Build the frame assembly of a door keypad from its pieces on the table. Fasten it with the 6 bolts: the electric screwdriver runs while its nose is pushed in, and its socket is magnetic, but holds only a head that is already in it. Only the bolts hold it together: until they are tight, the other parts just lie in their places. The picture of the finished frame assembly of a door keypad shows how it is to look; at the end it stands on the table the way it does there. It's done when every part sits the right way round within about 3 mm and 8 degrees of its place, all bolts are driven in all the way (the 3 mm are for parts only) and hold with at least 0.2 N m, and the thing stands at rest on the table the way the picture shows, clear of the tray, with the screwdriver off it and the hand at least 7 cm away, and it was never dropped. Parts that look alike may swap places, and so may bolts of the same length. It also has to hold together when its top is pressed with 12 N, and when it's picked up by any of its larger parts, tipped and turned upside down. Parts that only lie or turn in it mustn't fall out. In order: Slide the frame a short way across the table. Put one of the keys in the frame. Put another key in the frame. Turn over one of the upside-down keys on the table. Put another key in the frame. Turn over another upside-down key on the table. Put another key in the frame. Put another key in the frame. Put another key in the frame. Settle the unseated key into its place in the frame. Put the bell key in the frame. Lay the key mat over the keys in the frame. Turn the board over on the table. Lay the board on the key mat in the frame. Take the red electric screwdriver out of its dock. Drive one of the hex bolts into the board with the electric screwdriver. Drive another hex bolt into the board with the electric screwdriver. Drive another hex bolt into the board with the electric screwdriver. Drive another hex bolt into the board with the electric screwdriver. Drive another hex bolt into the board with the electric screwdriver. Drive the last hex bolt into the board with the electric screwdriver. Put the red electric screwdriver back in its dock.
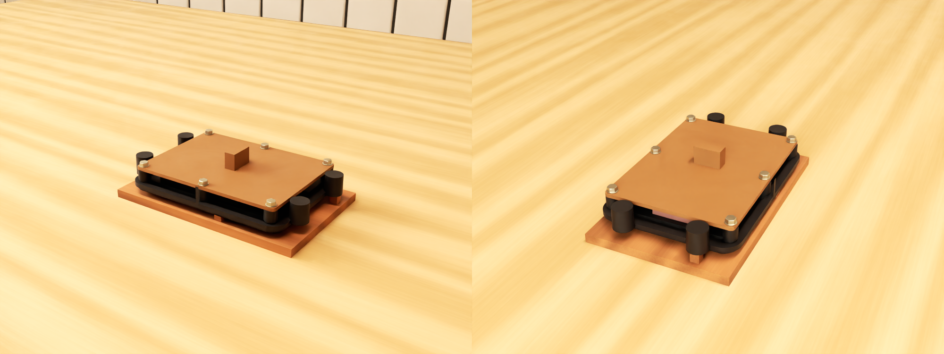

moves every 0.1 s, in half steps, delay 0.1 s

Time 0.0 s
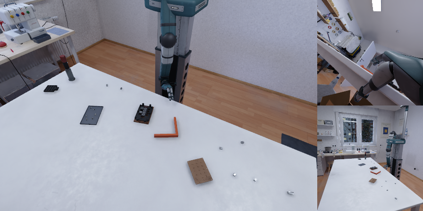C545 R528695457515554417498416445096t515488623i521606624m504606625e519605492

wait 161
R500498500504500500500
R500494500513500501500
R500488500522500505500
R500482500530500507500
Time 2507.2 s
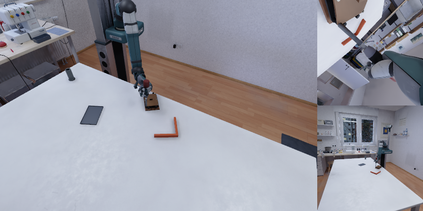C545 R481652426466490406594496466000t535565602i521540565m506540563e461574521

R516496533471500514500
R516500533475502513500
R513500525480502509500
R508500518486502507500
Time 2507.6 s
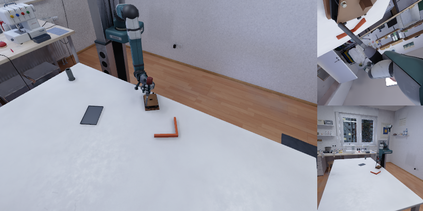C545 R485650433469467411594499467000t535565602i520540565m506540564e464581520

R504496511
R502490506i502509494
R503478503500500500500m499506495
R501468502502500499500
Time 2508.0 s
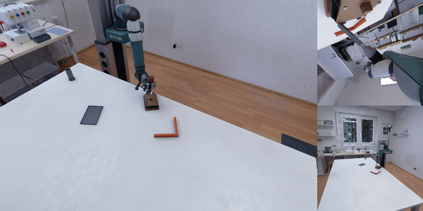C545 R486649436470460413594500467000t535565602i520540565m506540564e465582520

R493476492511500494500
R485488480520500491500
R480498473527500486500m500506495
R477500472530500483500
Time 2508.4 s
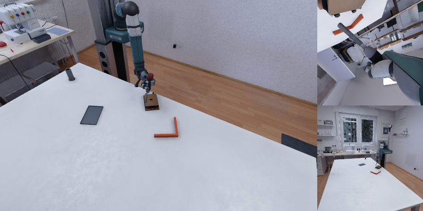C545 R485645434469467411595499467000t535565602i521540565m505540564e464575522

R477500472530502483500
R479500476529502486500i501509494
R483502483523502488500
R487504488518502490500m501506495
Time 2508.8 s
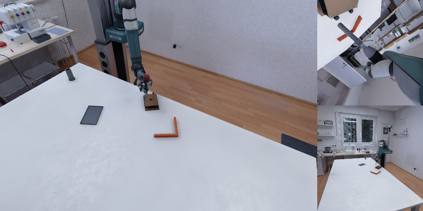C545 R480646428466491406594495466000t535565602i520540565m505540564e460568523

R494502494511502494500
hold
R500498500502500499500
hold
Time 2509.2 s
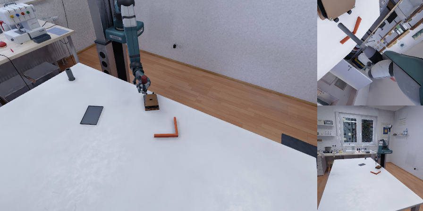C545 R478647426465500406593494465000t535565602i520540565m506540563e458566524

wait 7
Rm500507496
hold
hold
hold
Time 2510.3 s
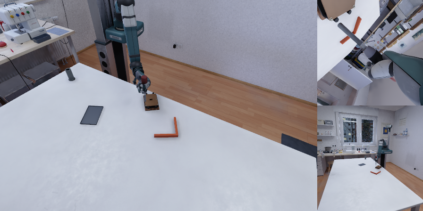C545 R478647426465500406593494465000t535565602i520540565m506540564e458566524

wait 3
Rm499507495
hold
hold
Ri501509494
hold
Rm501506495
